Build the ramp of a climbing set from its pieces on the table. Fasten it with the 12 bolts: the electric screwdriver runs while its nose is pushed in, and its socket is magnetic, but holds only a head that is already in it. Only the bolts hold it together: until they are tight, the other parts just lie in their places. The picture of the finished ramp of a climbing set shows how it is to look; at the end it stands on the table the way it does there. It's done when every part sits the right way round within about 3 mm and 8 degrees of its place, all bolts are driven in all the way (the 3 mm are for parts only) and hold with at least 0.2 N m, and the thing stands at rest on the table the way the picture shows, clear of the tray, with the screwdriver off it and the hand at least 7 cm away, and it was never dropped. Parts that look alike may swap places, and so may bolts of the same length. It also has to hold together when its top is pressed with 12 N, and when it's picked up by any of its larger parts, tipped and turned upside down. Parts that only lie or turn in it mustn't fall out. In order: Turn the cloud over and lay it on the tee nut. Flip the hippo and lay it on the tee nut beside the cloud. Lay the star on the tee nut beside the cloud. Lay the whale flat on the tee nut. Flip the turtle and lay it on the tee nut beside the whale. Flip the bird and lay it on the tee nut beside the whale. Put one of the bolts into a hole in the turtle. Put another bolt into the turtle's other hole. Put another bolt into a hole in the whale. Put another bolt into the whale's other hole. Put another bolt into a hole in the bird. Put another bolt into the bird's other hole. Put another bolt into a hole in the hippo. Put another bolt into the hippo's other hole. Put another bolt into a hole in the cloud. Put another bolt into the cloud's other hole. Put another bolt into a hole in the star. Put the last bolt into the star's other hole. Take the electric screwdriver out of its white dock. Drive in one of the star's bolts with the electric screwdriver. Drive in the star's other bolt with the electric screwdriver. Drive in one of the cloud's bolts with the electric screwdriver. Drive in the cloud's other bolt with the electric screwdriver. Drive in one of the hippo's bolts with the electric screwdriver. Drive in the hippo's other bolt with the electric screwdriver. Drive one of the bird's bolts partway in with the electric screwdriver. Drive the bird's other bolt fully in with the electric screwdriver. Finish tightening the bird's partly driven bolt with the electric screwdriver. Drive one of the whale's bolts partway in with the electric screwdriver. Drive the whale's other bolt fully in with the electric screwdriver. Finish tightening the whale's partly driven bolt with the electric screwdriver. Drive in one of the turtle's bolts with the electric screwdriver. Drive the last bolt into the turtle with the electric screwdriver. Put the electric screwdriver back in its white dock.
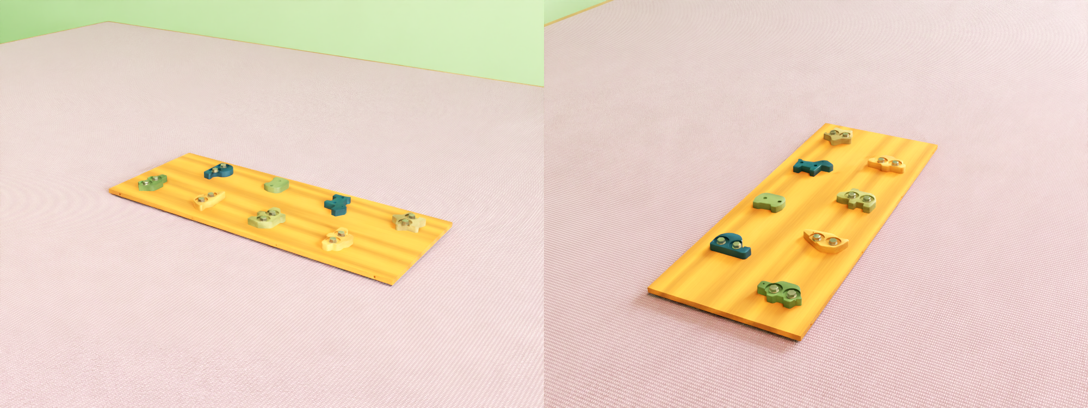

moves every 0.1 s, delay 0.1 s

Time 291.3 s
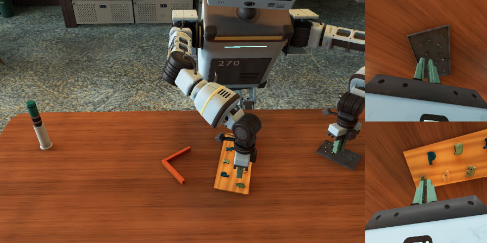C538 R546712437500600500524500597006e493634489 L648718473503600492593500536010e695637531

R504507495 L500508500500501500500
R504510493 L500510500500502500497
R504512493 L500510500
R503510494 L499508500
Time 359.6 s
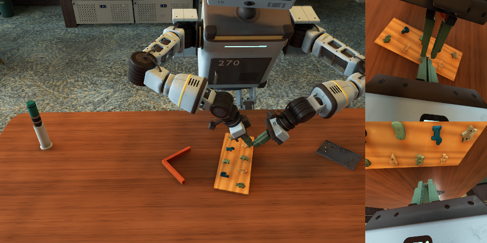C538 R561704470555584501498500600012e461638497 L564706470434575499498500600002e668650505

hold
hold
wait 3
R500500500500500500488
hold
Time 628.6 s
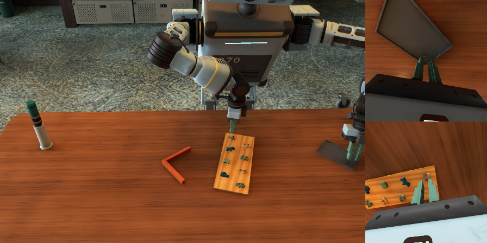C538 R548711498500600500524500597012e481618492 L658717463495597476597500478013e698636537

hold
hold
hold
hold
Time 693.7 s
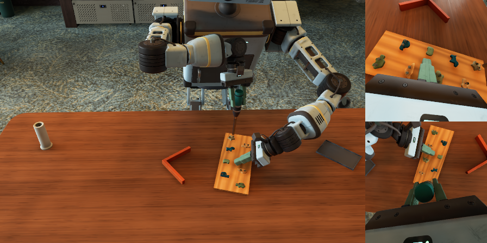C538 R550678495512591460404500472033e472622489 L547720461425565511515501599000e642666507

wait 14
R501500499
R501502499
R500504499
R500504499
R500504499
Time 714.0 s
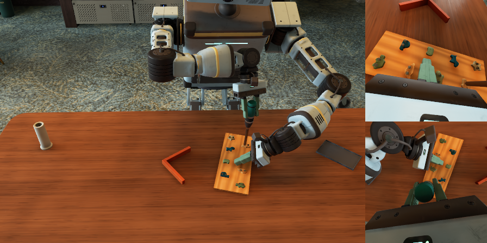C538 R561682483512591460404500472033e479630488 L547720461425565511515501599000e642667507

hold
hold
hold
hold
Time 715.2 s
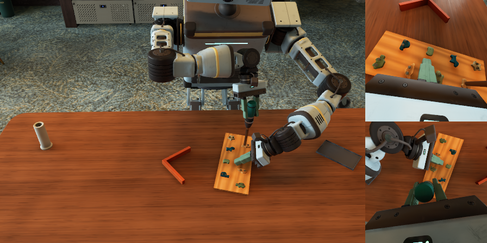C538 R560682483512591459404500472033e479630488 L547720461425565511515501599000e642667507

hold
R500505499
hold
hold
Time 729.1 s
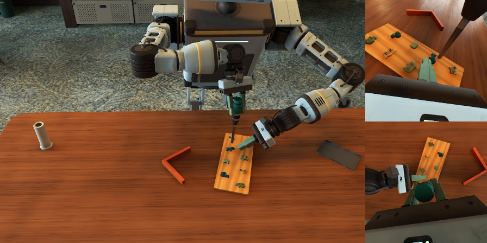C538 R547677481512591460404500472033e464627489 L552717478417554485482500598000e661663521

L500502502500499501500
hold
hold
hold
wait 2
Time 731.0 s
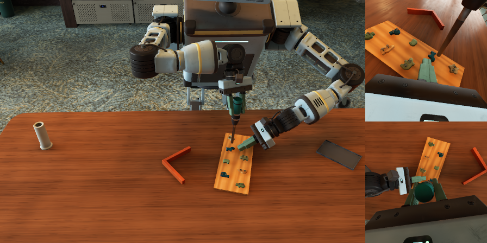C538 R547677481512591460404500472033e464627489 L552719478417553483480500598000e662665523

L500507499
L500507500
L500509501
L501511501
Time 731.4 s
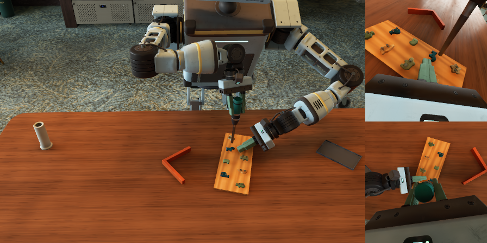C538 R547677481512591460404500472033e464627489 L552720478416552483480501598000e661666523

hold
L502512501502501498500
hold
L502513502
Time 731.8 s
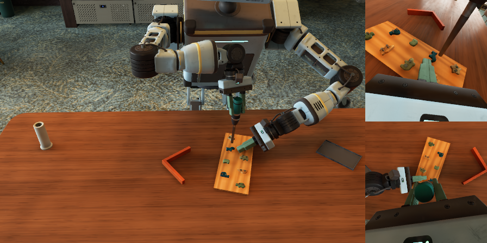C538 R547677481512591460404500472033e464627489 L551720478415551483481501598000e661667524

hold
hold
hold
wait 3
Le498527514
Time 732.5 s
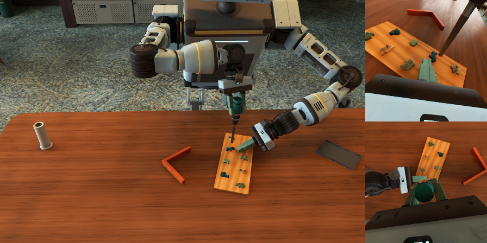C538 R547677481512591460404500472033e464627489 L551720478415550483481501598000e661667524

hold
hold
R499498497 L503513501
R498500492 L503512501
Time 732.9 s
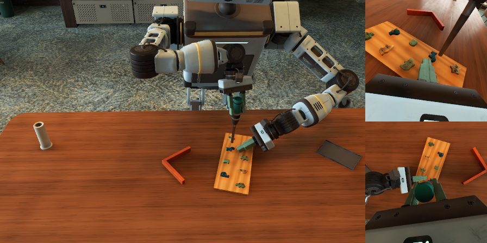C538 R547677481512591460404500472033e464627489 L551720478415550483481501598000e661674527

R498499486 L503513501
R502497480
R509496476
R517497475
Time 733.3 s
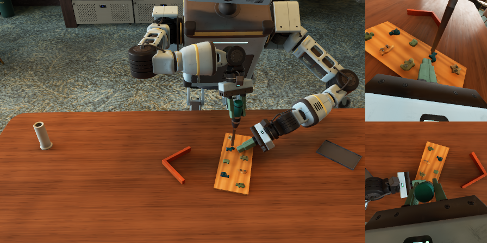C538 R547676475512591460404500472033e463627489 L551720478415550483481501598000e661674527

R522498477
R526500482
R524503488
R516506493
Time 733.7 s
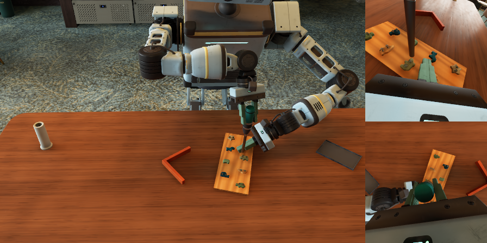C538 R555676466511591460404500472033e472627488 L551720478415550483481501598000e661674527

R507506497
R502503499
hold
hold
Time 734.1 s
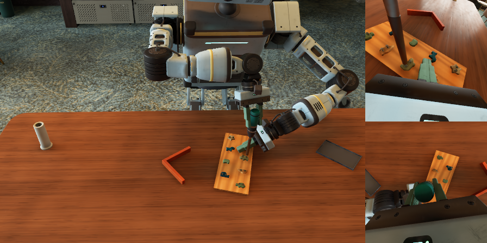C538 R559678465512591460404500472033e476629488 L551720478415550483481501598000e661674527

hold
hold
R500500499
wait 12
R500501499
R500503499
R500504500
R500505500
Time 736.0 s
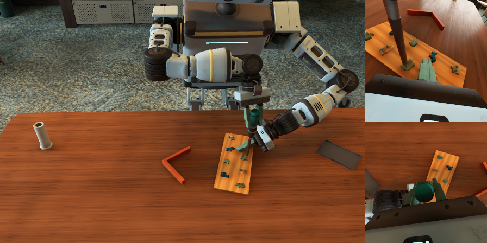C538 R559678465512591460404500472033e476629488 L551720478415550483481501598000e661674527

R500505499
R500505499
R500505499
R500505499
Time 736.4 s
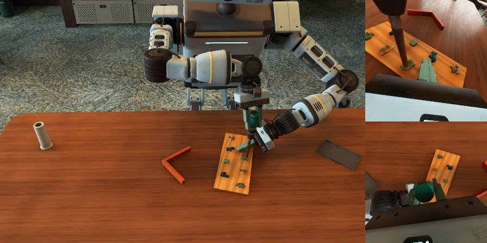C538 R559680465512591460404500472033e476630488 L551720478415550483481501598000e661674527

R500506499
hold
hold
hold
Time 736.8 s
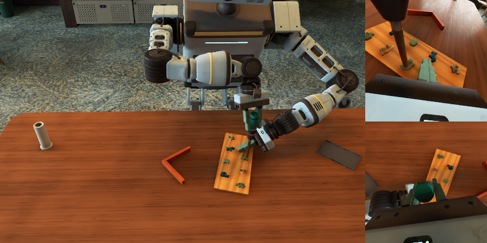C538 R559681465512591460404500472033e476631488 L551720478415550483481501598000e661674527

R500504499
hold
R500504499
hold
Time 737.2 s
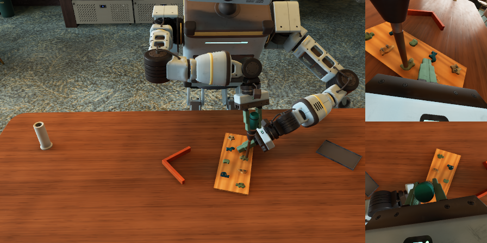C538 R559682465512591460404500472033e476631488 L551720478415550483481501598000e661674527

R500505499
hold
hold
hold
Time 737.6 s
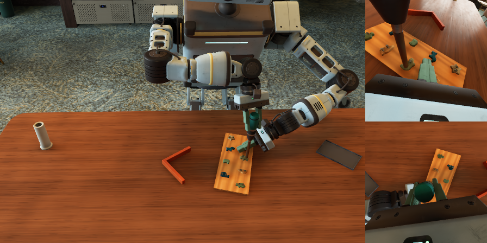C538 R559682465512591460404500472033e476631488 L551720478415550483481501598000e661674527

hold
hold
R500505499
hold
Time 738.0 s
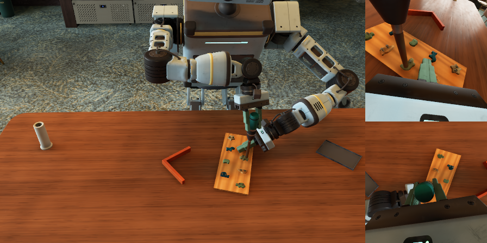C538 R559682465512591460404500472033e476631488 L551720478415550483481501598000e661674527

hold
hold
hold
hold
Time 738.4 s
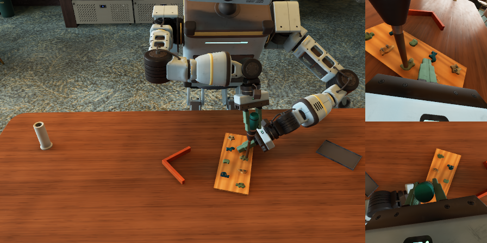C538 R559682465512591460404500472033e476631488 L551720478415550483481501598000e661674527

hold
hold
hold
hold
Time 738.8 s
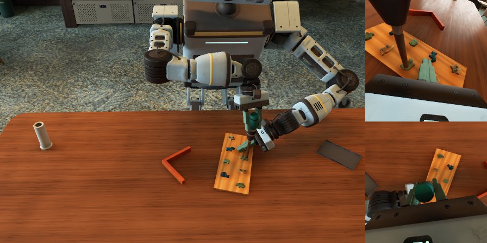C538 R559682465512591460404500472033e476631488 L551720478415550483481501598000e661674527

R500505498
hold
hold
hold
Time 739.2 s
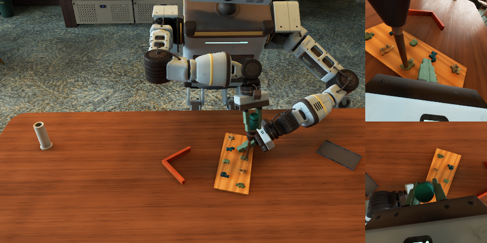C538 R559682465512591460404500472033e476631488 L551720478415550483481501598000e661674527

hold
R500505499
hold
hold
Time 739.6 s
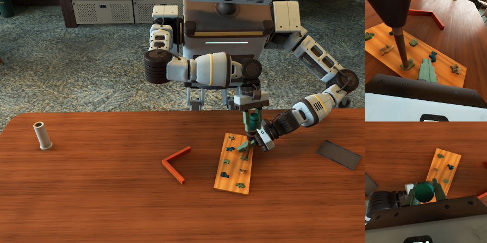C538 R559683465512591460404500472033e476631488 L551720478415550483481501598000e661674527

hold
hold
R500505499
hold
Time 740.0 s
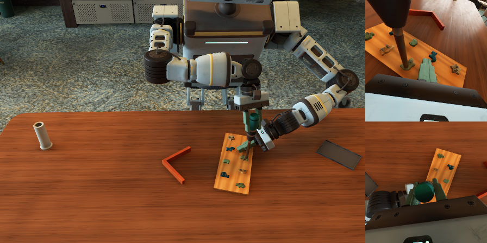C538 R559683465512591460404500472033e476631488 L551720478415550483481501598000e661674527

hold
hold
hold
R499505498 L502514502
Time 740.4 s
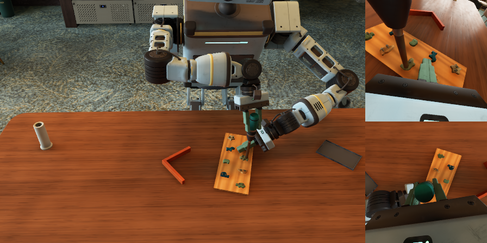C538 R560683465512591460404500471033e476631488 L551720478415550483481501598000e661674527

hold
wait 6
R500503498
R500500498
R500497498
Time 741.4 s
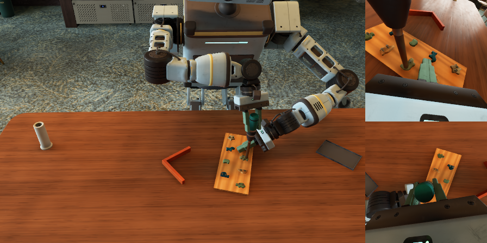C538 R559683465512591460404500472033e476631488 L551720478415550483481501598000e661674528

R499494498
R497488499
R495486500
R492493502
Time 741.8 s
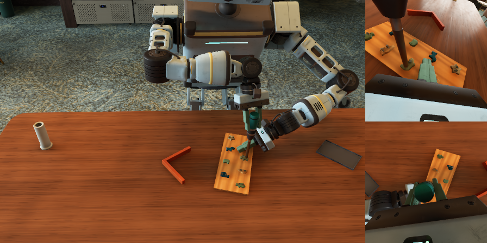C538 R559680465512591460404500472033e475630488 L551720478415550483481501598000e661674527

R492498502
R495500500
R499500500
hold
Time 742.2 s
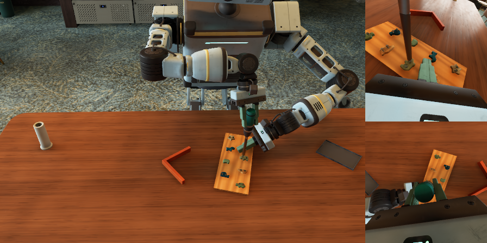C538 R556678466512591460404500472033e473629488 L551720478415550483481501598000e661674528

hold
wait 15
R500502499
R500504499
R500505499
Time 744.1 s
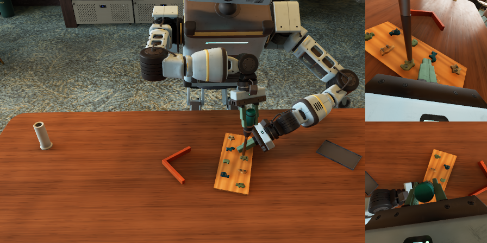C538 R556678466512591460404500472033e473629488 L551720478415550483481501598000e661674528

R500505499
R500505499
R500505499
R500505499
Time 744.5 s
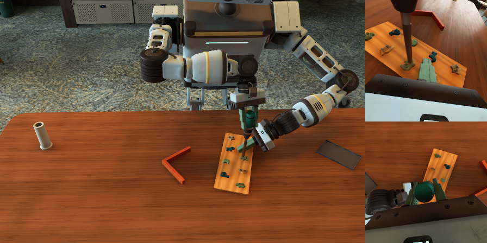C538 R556681466512591460404500472033e473630488 L551720478415550483481501598000e661674528

R500506498
hold
hold
hold
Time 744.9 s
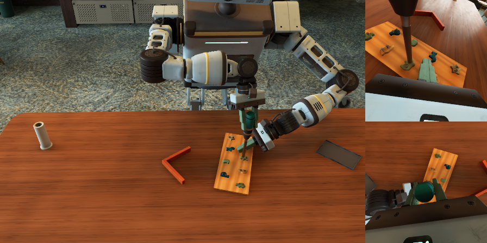C538 R556681465512591460404500472033e472631488 L551720478415550483481501598000e661674528

R500504499
hold
hold
R499504499
R499505499
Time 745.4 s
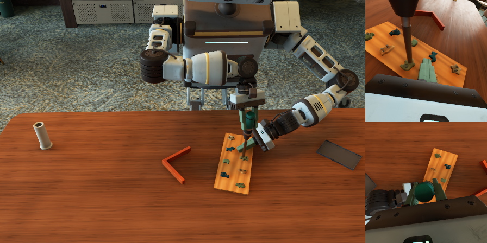C538 R556682466512591460404500472033e473631488 L551720478415550483481501598000e661674528

hold
hold
hold
R500505499
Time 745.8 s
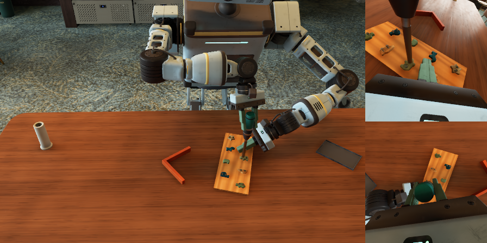C538 R556682466512591460404500472033e472631488 L551720478415550483481501598000e661674528

hold
hold
hold
hold
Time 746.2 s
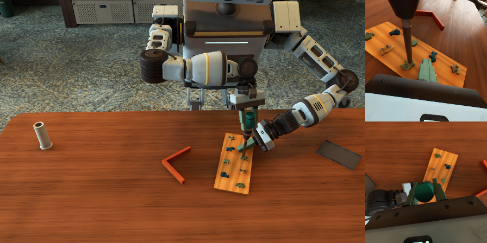C538 R556682466512591460404500472033e472631488 L551720478415550483481501598000e661674527

R500505499
hold
hold
hold
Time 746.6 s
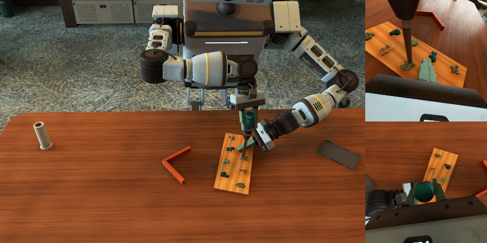C538 R556682466512591460404500472033e473631488 L551720478415550483481501598000e661674527

hold
hold
hold
hold
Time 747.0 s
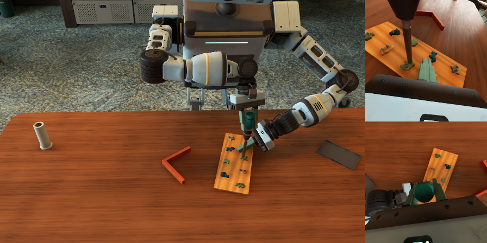C538 R556682466512591460404500472033e473631488 L551720478415550483481501598000e661674527

R499505498
hold
hold
R500504499
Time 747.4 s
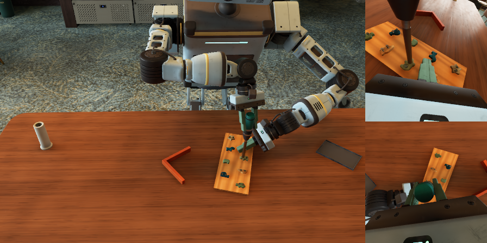C538 R556682466512591460404500472033e472631488 L551720478415550483481501598000e661674528

hold
R500505499
hold
hold
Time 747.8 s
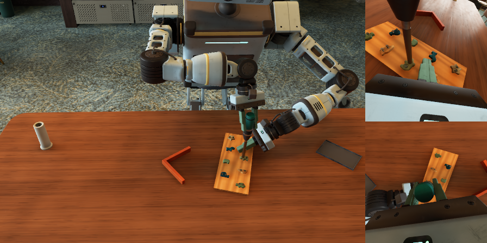C538 R556683466512591460404500472033e472631488 L551720478415550483481501598000e661674527

hold
R499505499
hold
hold
